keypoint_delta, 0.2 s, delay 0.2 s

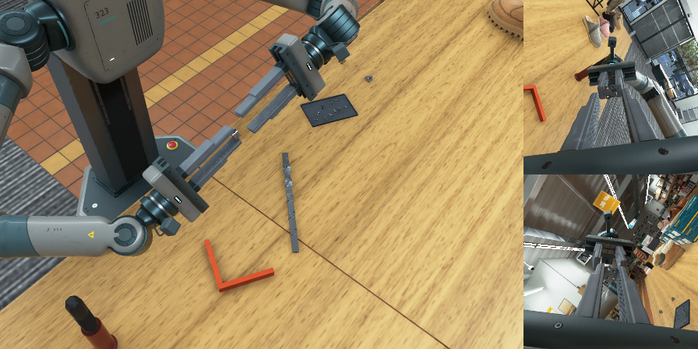R -58 676 610, 69 -30 66, 48 87 -10, 19. L -22 658 644, -68 33 -65, -50 -86 8, 34. Base. Camera 1020, 0 79 61, 100 0 0

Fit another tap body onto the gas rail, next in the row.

R504501503509510495491476499 L500501500 B500500500
